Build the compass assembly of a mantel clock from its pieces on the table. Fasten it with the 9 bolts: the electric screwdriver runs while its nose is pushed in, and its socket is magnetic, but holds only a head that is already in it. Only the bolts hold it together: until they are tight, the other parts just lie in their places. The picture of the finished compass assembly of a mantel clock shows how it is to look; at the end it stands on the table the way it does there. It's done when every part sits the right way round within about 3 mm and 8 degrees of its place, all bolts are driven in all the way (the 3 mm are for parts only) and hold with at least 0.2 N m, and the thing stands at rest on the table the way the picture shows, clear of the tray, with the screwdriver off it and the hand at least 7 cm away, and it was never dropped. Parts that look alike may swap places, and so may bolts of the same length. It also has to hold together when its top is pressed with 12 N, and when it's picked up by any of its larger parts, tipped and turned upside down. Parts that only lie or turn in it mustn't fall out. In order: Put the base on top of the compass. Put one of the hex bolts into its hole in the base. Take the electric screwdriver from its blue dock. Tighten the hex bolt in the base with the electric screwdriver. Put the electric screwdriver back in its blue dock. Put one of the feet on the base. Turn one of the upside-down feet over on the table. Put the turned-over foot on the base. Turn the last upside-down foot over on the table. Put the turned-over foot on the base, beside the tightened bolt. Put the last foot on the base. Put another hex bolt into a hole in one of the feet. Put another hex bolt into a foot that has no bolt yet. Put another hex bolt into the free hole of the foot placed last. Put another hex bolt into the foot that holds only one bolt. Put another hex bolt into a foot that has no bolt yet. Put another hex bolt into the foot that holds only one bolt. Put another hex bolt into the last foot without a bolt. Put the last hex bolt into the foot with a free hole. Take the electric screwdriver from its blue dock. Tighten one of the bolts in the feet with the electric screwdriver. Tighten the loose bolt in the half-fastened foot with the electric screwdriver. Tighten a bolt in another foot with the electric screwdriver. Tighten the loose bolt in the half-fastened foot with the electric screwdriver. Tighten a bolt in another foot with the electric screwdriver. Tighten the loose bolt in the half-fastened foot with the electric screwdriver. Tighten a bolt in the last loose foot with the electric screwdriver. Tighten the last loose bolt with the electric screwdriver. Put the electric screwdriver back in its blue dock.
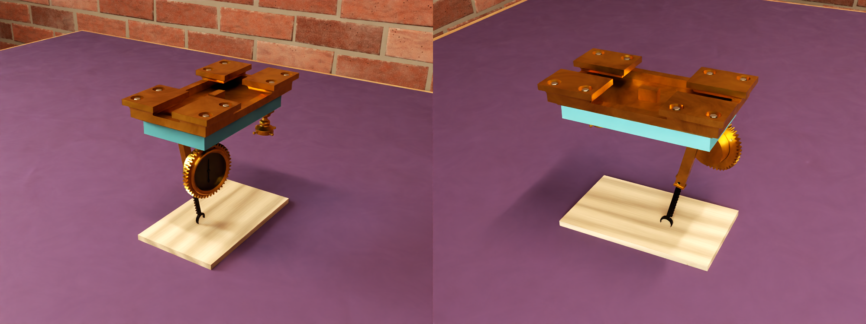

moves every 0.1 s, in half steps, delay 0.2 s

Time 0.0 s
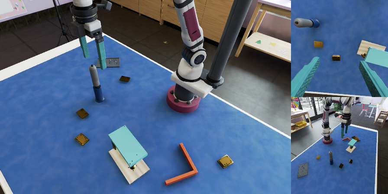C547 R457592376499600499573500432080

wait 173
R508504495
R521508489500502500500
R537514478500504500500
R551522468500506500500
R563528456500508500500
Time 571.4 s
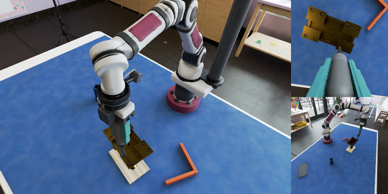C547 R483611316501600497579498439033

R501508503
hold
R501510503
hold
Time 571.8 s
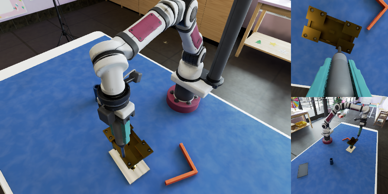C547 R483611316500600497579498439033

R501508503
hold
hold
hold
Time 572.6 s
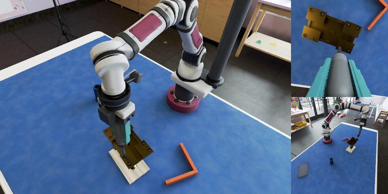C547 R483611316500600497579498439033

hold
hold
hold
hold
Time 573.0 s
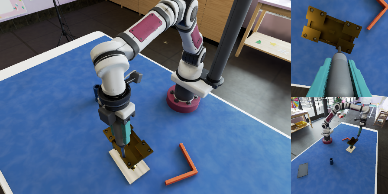C547 R483612316500600497579498439033

R499510502
hold
hold
hold
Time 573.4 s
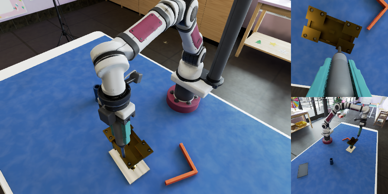C547 R483612316500600497579498439033

hold
R501510503
hold
hold
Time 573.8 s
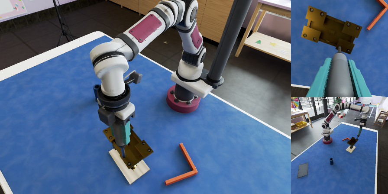C547 R483612316500600497579498439033

hold
hold
hold
hold
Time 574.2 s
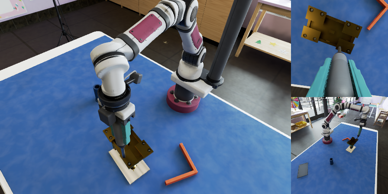C547 R483612316500600497579498439033

hold
hold
hold
hold
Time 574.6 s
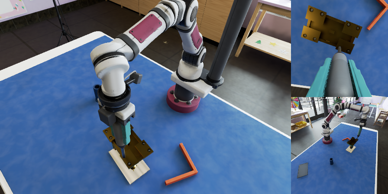C547 R483612316500600497579498439033

hold
hold
R500510504
hold
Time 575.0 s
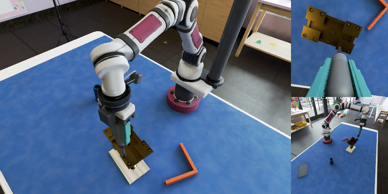C547 R483612316500600497579498439033

hold
R499508502
hold
hold
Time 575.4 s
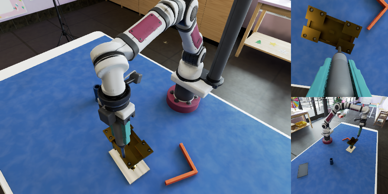C547 R483612316500600497579498439033

hold
hold
hold
hold
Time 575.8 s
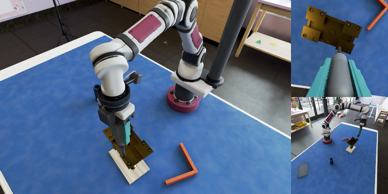C547 R483612316501600497579498439033

R500506504
R500500504
R500492504
R502486501
R507478497
R514474490
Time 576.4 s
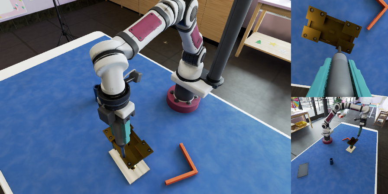C547 R483611316501600497579498439033

R519482477
R522492472
R518498476
R511502486
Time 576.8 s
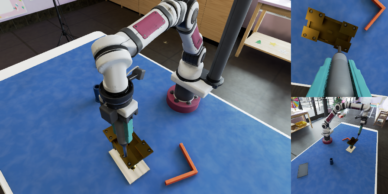C547 R486607313500600499579499439033

R504500493
hold
hold
hold
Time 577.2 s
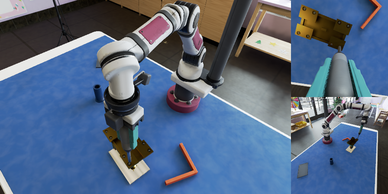C547 R488607310500600498579499439033

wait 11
R500502500
R499506497
R499510497
R500510500
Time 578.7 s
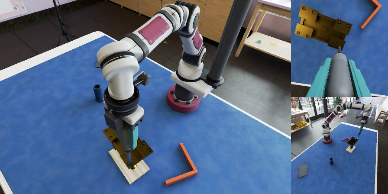C547 R488608310500600498579499439033

R500510500
R500510500
R500510500
hold
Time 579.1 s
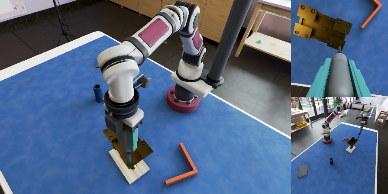C547 R488610310500600498579499439033

hold
hold
R501508503
hold
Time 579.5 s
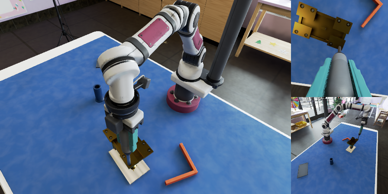C547 R488610309500600497579498439033

R501508503
hold
hold
R501508503
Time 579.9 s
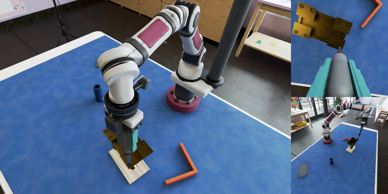C547 R488611309500600497579498439033

hold
R502508501
hold
hold
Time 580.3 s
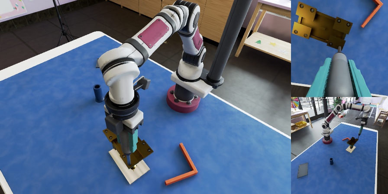C547 R488611309500600497579498439033

R501508503
R501510503
hold
hold
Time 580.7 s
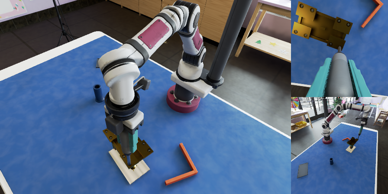C547 R488611309500600497579498439033

hold
R501510503
hold
hold
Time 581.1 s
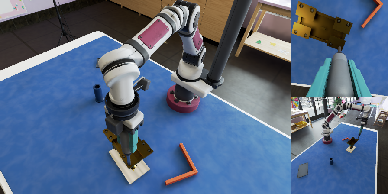C547 R488611309500600497579498439033

hold
hold
hold
R501510503
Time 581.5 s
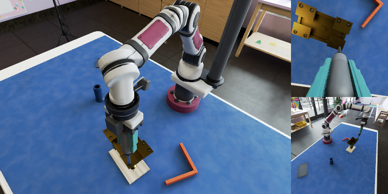C547 R488611309500600497579498439033

hold
hold
hold
hold
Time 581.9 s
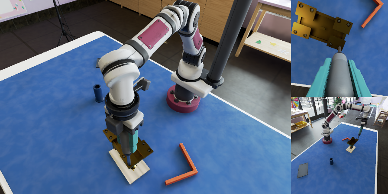C547 R488612310500600497579498439033

hold
hold
hold
R502510501
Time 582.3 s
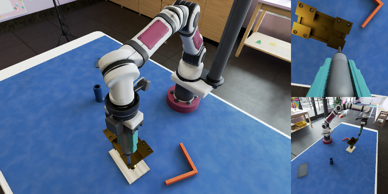C547 R488612310500600497579498439033

hold
hold
hold
hold
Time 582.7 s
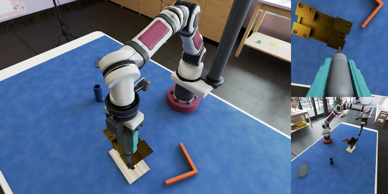C547 R488612309500600497579499439033

hold
hold
hold
R501510503
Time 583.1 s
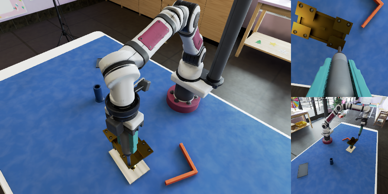C547 R488612309500600497579499439033

hold
hold
hold
hold
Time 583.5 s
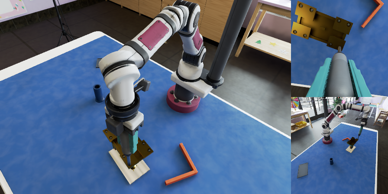C547 R488612309500600497579498439033

hold
hold
hold
hold
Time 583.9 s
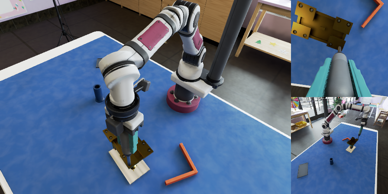C547 R488612309500600497580498439033

R501510503
hold
hold
hold
hold
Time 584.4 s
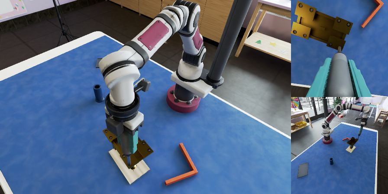C547 R488612309500600497579498439033

hold
hold
hold
hold
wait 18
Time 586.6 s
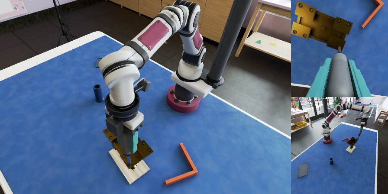C547 R488612310500600497579498439033

hold
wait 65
R501508503
R502504501
R503498502
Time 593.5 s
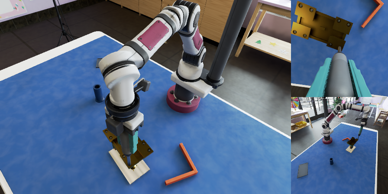C547 R488612310500600497579498439033

R502490504
R497482512
R491476525
R481478545503498499500
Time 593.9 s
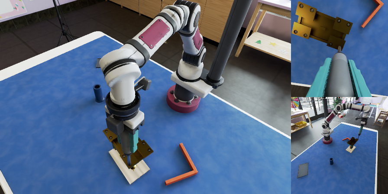C547 R488610310500600497579498439033

R472486563
R463492578502498501500
R458494587502496501500
R460494595502496501500
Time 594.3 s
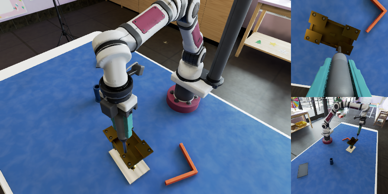C547 R482607322500600498580499440033

R463494597
R465496594502498501500
R464500591502496501500
R462504592
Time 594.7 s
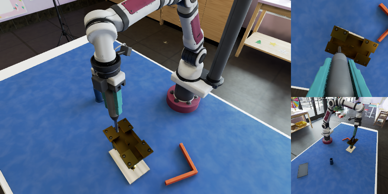C547 R474607342500600497581499441033

R458506594503496502500
R456508593
R459512592502496501500
R459516592
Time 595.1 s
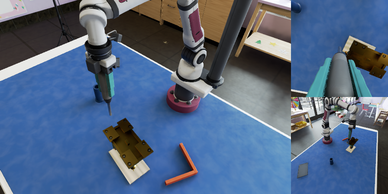C547 R466608360499600498582500443033

R459520592503496499500
R457520591
R458522589503496502500
R462524592
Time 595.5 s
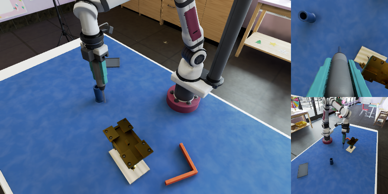C547 R457612379500600498584499445033

R463528593502496501500
R462530592502496501500
R461530589
R464528584502498501500
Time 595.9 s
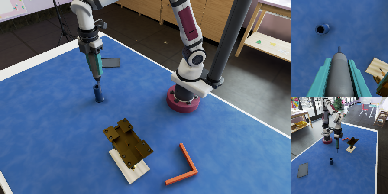C547 R449618398499600498585500448033

R469524573
R478516550502498501500
R486508529
R492502514
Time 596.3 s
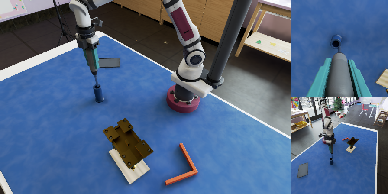C547 R443624413499600499586500449033

hold
hold
hold
hold
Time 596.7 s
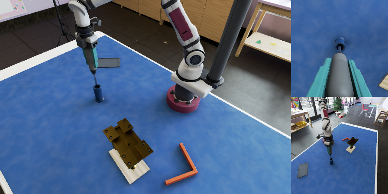C547 R442624414498600499586501449033

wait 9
R500502500
R501506498
R501516498
R499526497501498503500
R499542497
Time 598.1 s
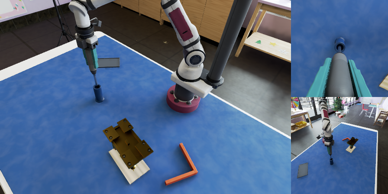C547 R442626414498600499586501449033

R499554497
R503560499
R503560502
R502552501
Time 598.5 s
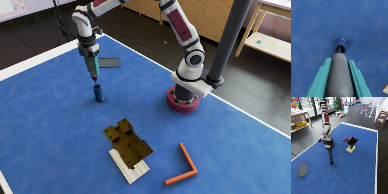C547 R442637414497600500586502450033

R500540500
R501528498
R498518499
R498510499
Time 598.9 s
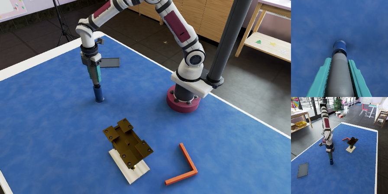C547 R442646414497600500586502449033

R500504500
R502502501
hold
hold
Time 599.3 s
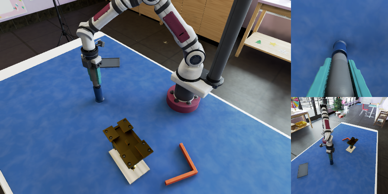C547 R442648414497600500586502450033

hold
hold
hold
R500500500501500498520
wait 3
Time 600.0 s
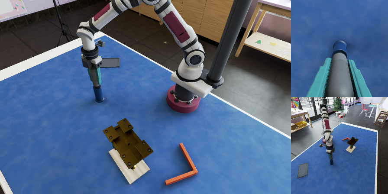C547 R442648414498600500586502450035

hold
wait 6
R500498500
R500492500
R500482500
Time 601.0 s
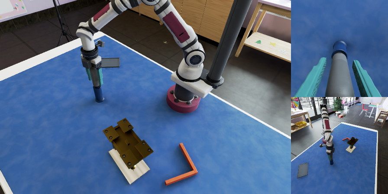C547 R442648414498600500586502450053

R501468503
R501454503
R500442500
R501436498
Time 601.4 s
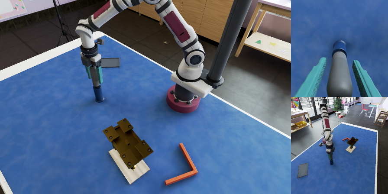C547 R442643414498600500586502450053

R500432500
R499432502
R499440502
R500450500
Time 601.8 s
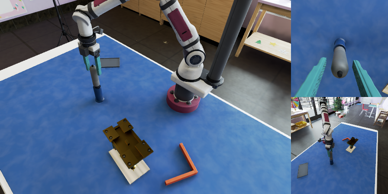C547 R442629414497600500586502450053

R498466499
R498480499
hold
hold
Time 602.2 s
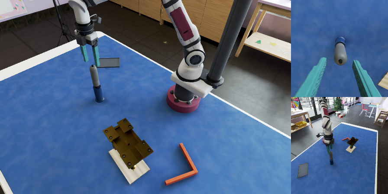C547 R442620414497600500586502450053

hold
hold
hold
hold
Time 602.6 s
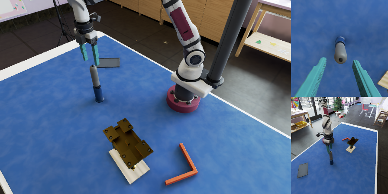C547 R442620414498600500586502450053

hold
hold
hold
hold
